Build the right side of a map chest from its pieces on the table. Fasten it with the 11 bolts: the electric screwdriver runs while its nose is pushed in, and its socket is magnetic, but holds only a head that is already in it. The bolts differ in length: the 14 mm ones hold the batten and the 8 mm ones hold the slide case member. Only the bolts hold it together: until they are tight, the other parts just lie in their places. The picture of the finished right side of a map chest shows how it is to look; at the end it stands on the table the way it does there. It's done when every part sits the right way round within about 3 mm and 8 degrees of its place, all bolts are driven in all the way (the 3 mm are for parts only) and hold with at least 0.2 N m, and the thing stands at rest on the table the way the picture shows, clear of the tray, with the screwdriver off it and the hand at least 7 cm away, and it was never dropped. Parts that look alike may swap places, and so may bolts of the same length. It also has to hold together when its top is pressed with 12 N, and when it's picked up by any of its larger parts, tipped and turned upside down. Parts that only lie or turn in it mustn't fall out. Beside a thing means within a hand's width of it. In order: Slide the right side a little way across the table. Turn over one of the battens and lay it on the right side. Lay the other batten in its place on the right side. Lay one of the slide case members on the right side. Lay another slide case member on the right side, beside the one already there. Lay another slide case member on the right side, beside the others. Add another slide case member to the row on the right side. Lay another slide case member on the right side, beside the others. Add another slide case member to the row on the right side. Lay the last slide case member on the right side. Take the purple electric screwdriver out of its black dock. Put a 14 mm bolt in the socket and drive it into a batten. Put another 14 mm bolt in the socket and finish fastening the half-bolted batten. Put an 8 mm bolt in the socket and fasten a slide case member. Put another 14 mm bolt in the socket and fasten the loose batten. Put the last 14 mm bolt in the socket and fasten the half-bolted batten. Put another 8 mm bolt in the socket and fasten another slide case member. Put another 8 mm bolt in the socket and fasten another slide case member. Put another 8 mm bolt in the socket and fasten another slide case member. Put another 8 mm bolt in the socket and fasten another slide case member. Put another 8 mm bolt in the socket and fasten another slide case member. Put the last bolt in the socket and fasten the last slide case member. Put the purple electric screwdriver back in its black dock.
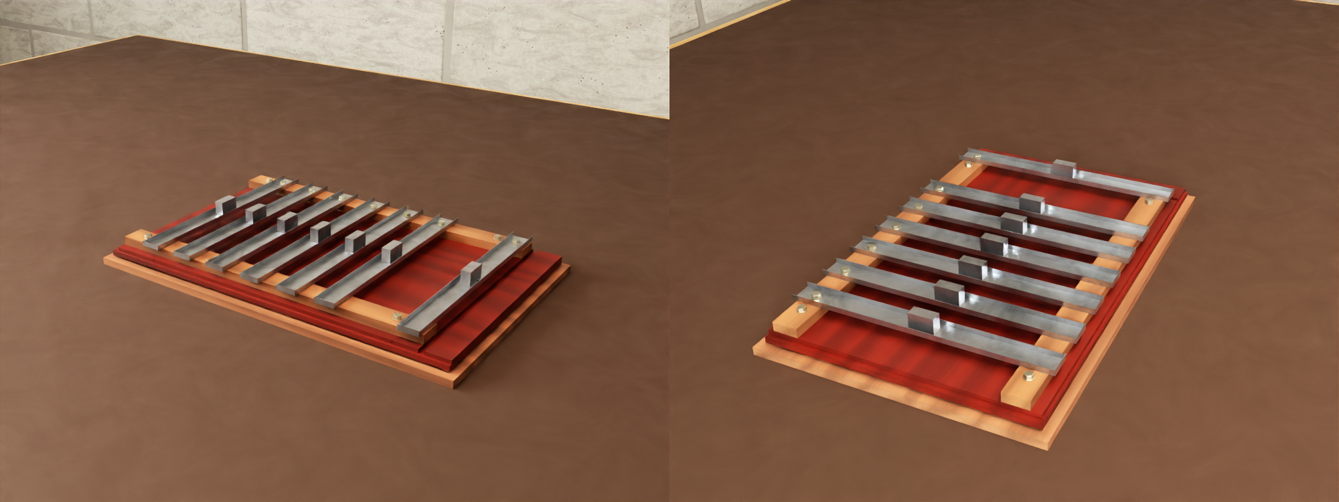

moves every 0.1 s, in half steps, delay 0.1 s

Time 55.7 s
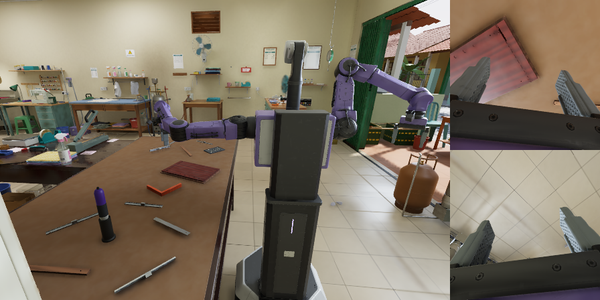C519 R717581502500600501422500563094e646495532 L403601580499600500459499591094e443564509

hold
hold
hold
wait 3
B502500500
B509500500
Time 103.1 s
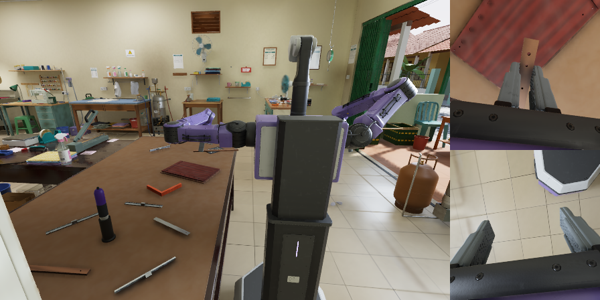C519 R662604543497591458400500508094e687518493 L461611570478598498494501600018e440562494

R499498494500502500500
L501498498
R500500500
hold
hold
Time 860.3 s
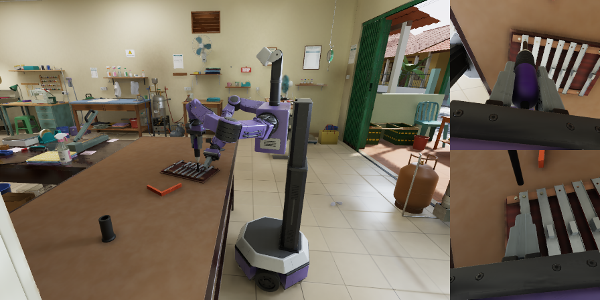C519 R468631553463553424410499543000e515549652 L460594535500600502413499549030e502552462

R500466500
R499480502
L500498500
hold
hold
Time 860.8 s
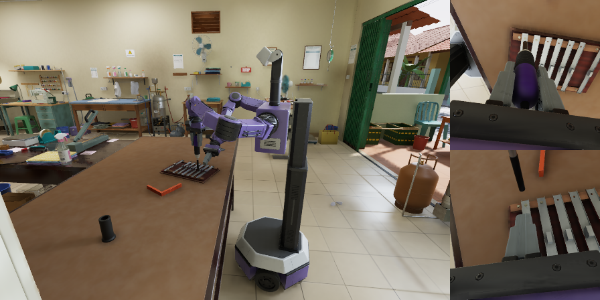C519 R468625553463553424410499543000e517543652 L460591535500600502413499549030e501551463

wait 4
R500500503501500498500
R498502513500504493500
R490504530500508483500
R485508554502514471500
R478510579503522460500
R475514606506530449500e523506562
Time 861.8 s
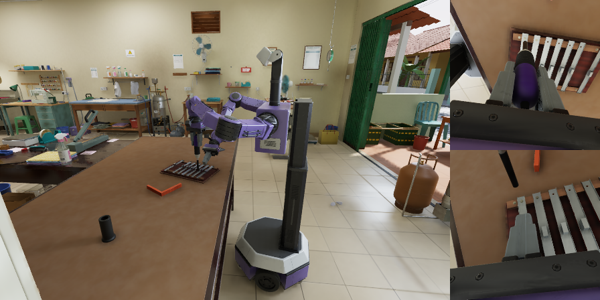C519 R466626557465556425412506547000e518544656 L460591535500600502413499549030e501551463

R471518634509540439500e530508573
R474524661513550432500e538512582
R480526688517562428500e545514587
R491528711520574424500e552516590
R505528729524584422500e559516587
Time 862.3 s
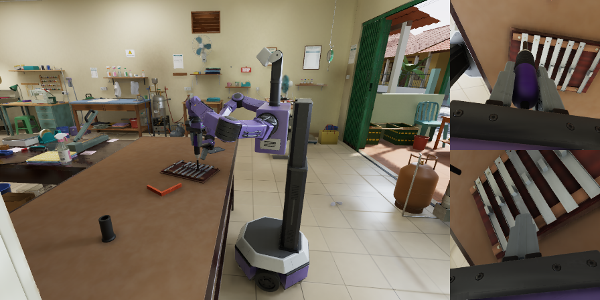C519 R461630585473574439439536571000e524546671 L460591535500600502413499548030e501551463

R519526740525592424500e563518583
R536522741528596426500e568518576
R551516734527600431500e568518569
R565510715528598436500e567518558
R571506692528592443500e563518550
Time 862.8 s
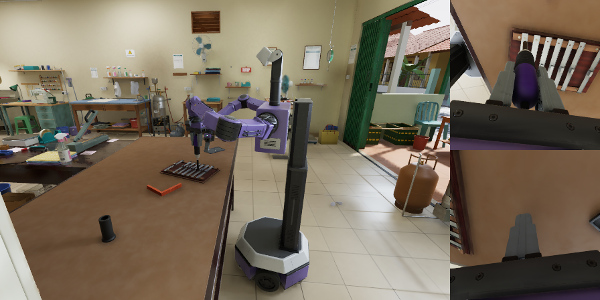C519 R465634633488594467516535592000e538550689 L460591535500600502413499549030e501550463

R571502662525582451500e554516538
R563498628522570461500e544512531
R552498594517554470500
R535498559512534481500
R519500532
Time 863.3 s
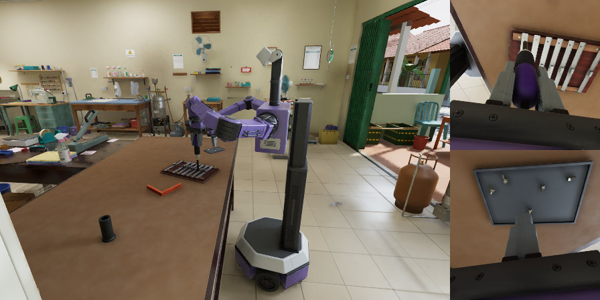C519 R479635666507598484572506569000e550553698 L460591535500600502413499549030e501550463

R507500510504506495500
hold
hold
hold
hold
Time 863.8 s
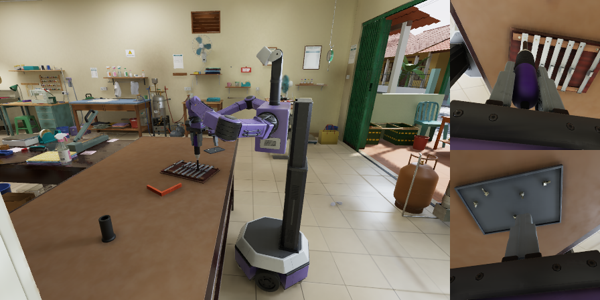C519 R481635669511598486578501563000e551553699 L460591535500600502413499549030e501550463

R500500500500500500514
R500504500
R502508501
R500518500
R500524500
R501528498
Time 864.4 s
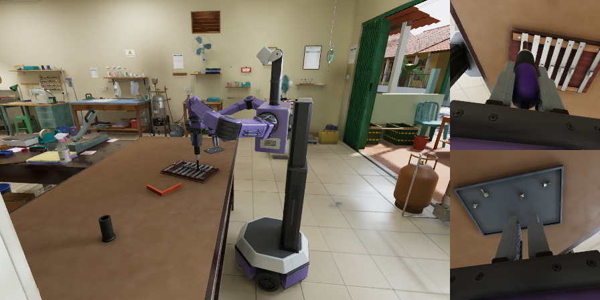C519 R481636670511598486578501563014e550553699 L460591535500600502413499549030e501550463

R501522498
R500514500
hold
hold
hold
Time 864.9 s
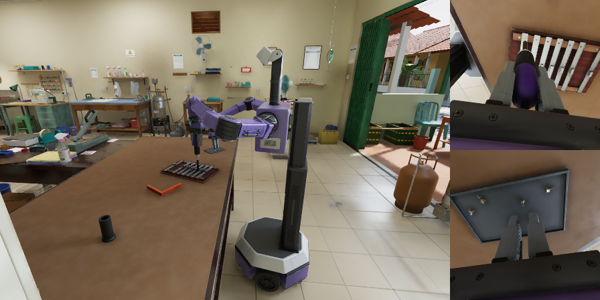C519 R481640669511598486578501563014e549555698 L460591535500600502413499549030e501550463

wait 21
R502500501500500500495
R499502504500502500500
R497502508499506502500
R494504511499508502500
R494506511
R497508508498504499500
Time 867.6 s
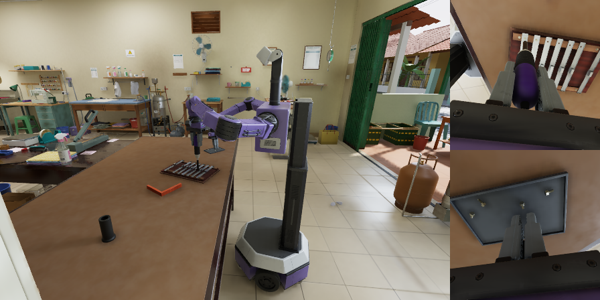C519 R480641670510598485579501561008e550555698 L460591535500600502413499549030e501550463

R500510503
R500510500
R500512500
R502512501
R502510501
